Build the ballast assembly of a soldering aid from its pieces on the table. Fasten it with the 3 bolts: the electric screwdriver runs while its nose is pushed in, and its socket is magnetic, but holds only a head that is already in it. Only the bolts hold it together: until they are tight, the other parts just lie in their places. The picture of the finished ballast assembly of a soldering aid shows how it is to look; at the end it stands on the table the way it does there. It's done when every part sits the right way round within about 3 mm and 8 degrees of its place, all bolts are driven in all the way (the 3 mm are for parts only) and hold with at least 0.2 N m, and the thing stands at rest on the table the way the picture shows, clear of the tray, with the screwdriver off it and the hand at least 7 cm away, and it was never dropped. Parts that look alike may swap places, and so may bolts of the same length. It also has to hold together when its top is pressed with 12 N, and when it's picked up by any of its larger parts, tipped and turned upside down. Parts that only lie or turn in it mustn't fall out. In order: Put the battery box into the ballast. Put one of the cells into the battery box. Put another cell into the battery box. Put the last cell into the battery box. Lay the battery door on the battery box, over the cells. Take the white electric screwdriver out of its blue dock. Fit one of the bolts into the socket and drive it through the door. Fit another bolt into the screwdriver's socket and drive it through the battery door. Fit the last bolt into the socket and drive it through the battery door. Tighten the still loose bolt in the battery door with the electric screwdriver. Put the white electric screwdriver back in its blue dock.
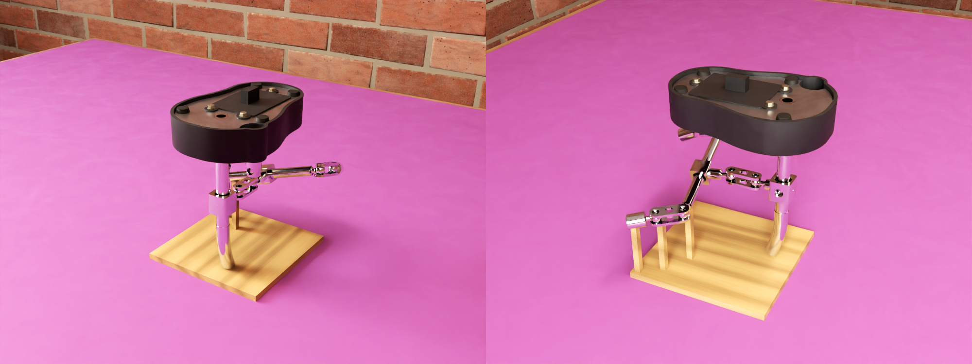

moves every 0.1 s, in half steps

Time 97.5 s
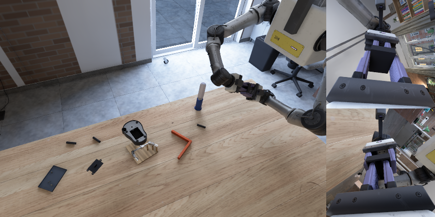C547 R614677452587549511525439575016e579640528 L612676452414450488474561425044e673667386

hold
hold
hold
hold
hold
hold
hold
hold
hold
hold
L500500500500500500514
L500500500500500500511
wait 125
R492496498 L508504502
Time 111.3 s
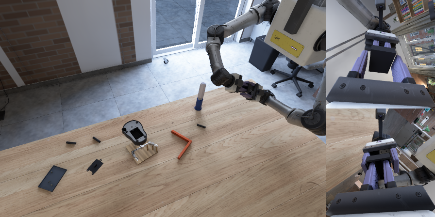C547 R614677452587549511525439575016e579640528 L612676452414450488474561425055e673667386

R476488494 L523514503
R458486489498502508500 L533520490501502498500e541514492
R443492479497506523500 L523514462502504496500
R437502468496512541500 L503502431501506489500
R436514459495516556500 L481486408502508480500
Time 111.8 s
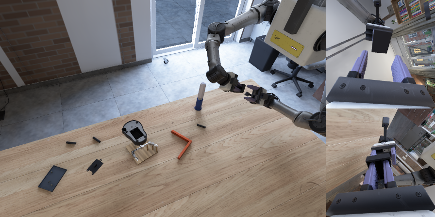C547 R603676448579561507536445575016e578634525 L616679446412453490475563426055e682666381

R436520454497518564500 L469482397503508465500
R438524455498518567500e503438474 L468484399504508450500
R440524456500520568500 L478490406505508437500
R438522460501520569500 L491492416504508429500e580384452
R440516463504518564500 L503492427504506429500
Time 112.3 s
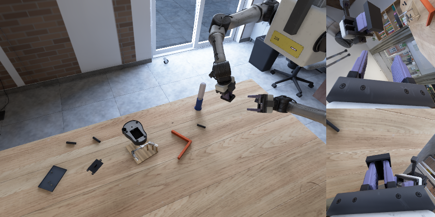C547 R586682437533594497572477566016e579620518 L609676422400496496500570429055e699640365

R445512468505514557500 L513496439504504434500
R454508475505512546500 L520498450504504438500
R473504487503508529500 L527498458502506442500e551430494
Re507492490 L529498463502504446500
L531496467503504445500e534442500
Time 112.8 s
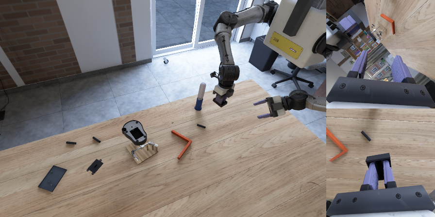C547 R577684432500600499581500559016e583615511 L614676409412547500533562429055e714621362

L533492468502502446500
L535504469501502448500
L538500473500504445500
R500500500 L540498472499504438500
L543496471498504433500e485480499
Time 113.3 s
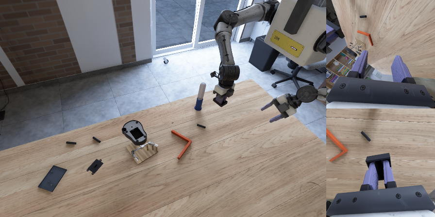C547 R577684432500600499581500559016e584614511 L624675401443582502556541428055e718610362

L547494471497504430500e474492497
L548494474497504430500
L544494474497502435500
L532498474496502448500
L519498485498500470500
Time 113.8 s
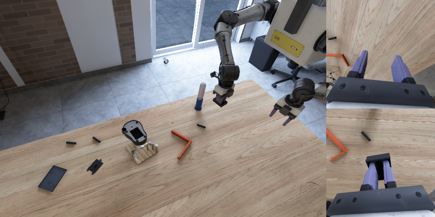C547 R576684432500600499581500559016e584614511 L635674394494600500567504426055e710607362

hold
L503500499499500497500
L500500500
hold
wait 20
B501500500
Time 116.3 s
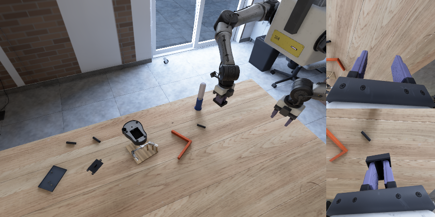C547 R577684432500600499581500559016e584614511 L636674393499600500567500426055e709606362

B505500500
B513500500
B524500501
B534500501
B542500501
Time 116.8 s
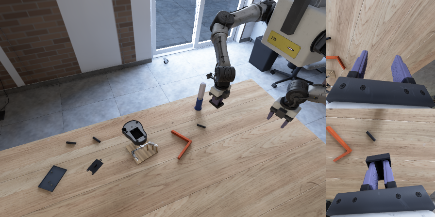C547 R569684429500600499581500559016e576614507 L629674390499600500567500426055e701606359

B549499501
B557499501
B563500501
B567500501
B571499502
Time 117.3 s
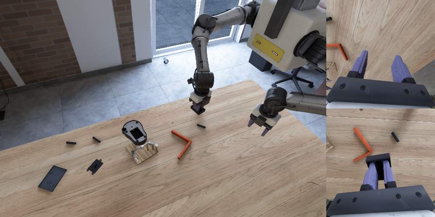C547 R545684418500600499581500559016e549614496 L605674380499600500567501426055e675606347

B573499502
B574499501
B573499501
B571499502
B569499502
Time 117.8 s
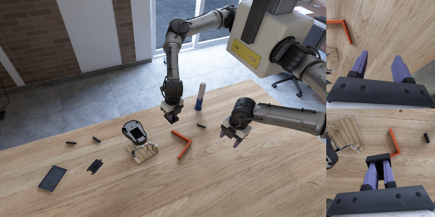C547 R508684402500600499580500560016e514614480 L568674363499600500568501426055e641606333

B565499501
B560499501
B553499501
B546499501
B537499501
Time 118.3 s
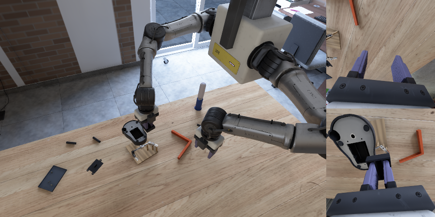C547 R481683390500600499580500560016e487614469 L541674352499600500568501427055e615606321

B529499501
B519499500
B510500500
hold
hold
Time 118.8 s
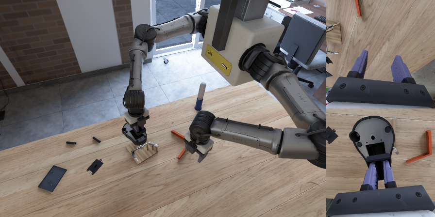C547 R473684386500600499580500560016e479614465 L533674348499600500568500427055e606606318

hold
hold
L498500499
hold
hold
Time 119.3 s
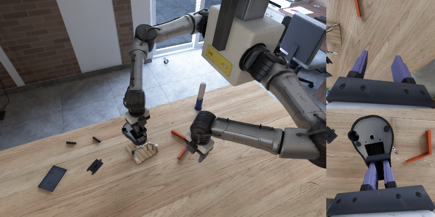C547 R473684386500600499580500560016e479614465 L533674348499600500568500427055e607606318

hold
hold
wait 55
R495504502
R481516506500502500500
R476520507
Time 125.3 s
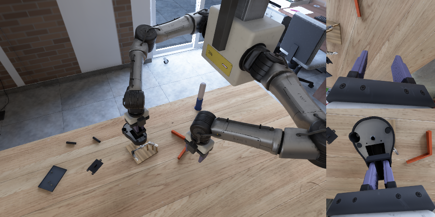C547 R472685387500600499580500560016e479614465 L533674348499600500568500427055e607606318

R484514505
hold
hold
hold
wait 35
R500502500
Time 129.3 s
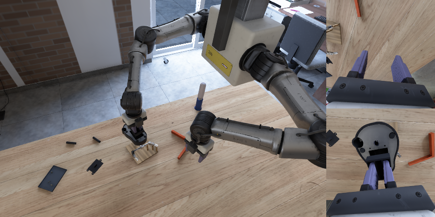C547 R470687387500600499580500560016e478616466 L533674348499600500568500427055e607606318

R498506499
R499510497
R499512497
R501512498
R500512500
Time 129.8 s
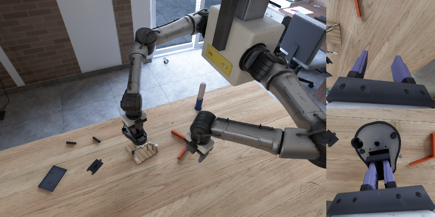C547 R469689387500600499580500560016e479618465 L533674348499600500568500427055e607606318

R500510500
R498510499
R498510499
R500512500
R500512500
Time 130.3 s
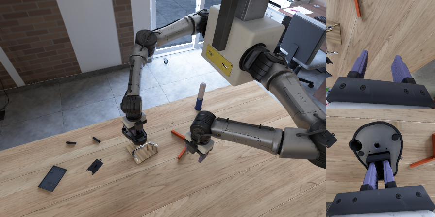C547 R469692387500600499580500560016e479620464 L533674348499600500568500427055e607606318

R500512500
R500512500
R500500500
hold
hold
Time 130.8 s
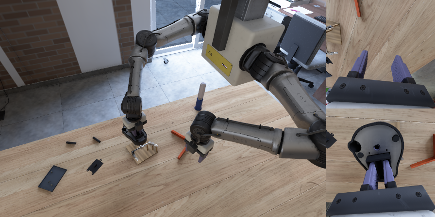C547 R469693387500600499580500560016e479620464 L533674348499600500568501427055e607606318

hold
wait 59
R502500501
hold
R501504503
R499508502
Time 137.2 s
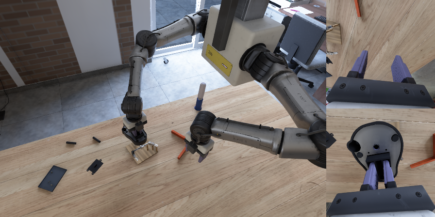C547 R469693387500600499580500560016e479620465 L533674348499600500568500427055e607606318

R499512502
R500500500
R501500503
hold
R500500500
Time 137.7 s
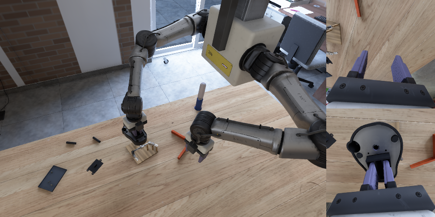C547 R469693387500600499580500559016e479621465 L533674348499600500568500427055e607606318

hold
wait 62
R499500502
R499498502
hold
R500502500
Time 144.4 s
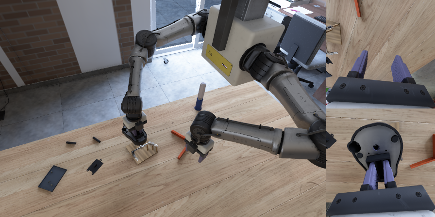C547 R469693387500600499580500560016e479620465 L533674348499600500568500427055e607606318

R500508500
R500512500
R500512500
R500512500
R500510500
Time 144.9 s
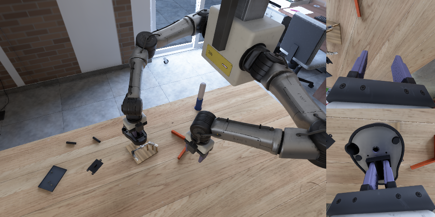C547 R469695387500600499580500560016e480622464 L533674348499600500568500427055e607606318

R500510500
R500510500
hold
hold
R500500500
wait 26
R502500501500500500515
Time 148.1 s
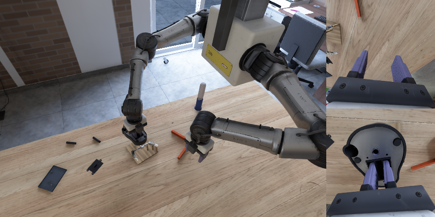C547 R469697387500600499580500560016e480623464 L533674348499600500568500427055e607606318

R502500501500500500504
R500500500
hold
hold
hold
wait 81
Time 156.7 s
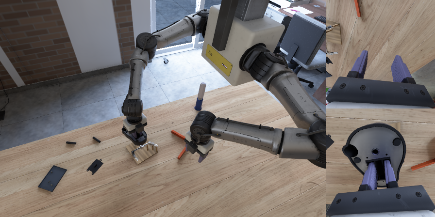C547 R469697387500600499580500560020e480623464 L533674348499600500568500427055e607606318

R500494500
R500476500
R500458504502496501505
R498448512504484502500
R497454526506470506507
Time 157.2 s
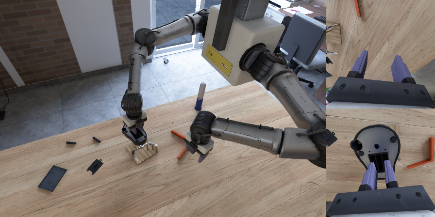C547 R469690388500600500578500563020e478619466 L533674348499600500568500427055e607606318

R496472541509452509500
R495490552511440513506e480466532
R493498555510436515500
R493500555509436516505
R495498556507436517500
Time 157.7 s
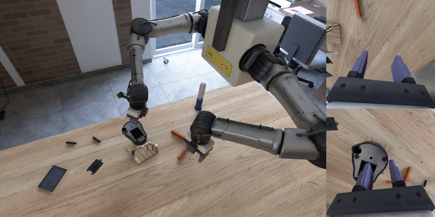C547 R468686402484599505532501595037e473611475 L533674348499600500568501427055e607607318

R496500554504434518505e479468548
R496500554504434518500
R495500552501436519505
R497500548499436518500
R496500546496436516506e482474558
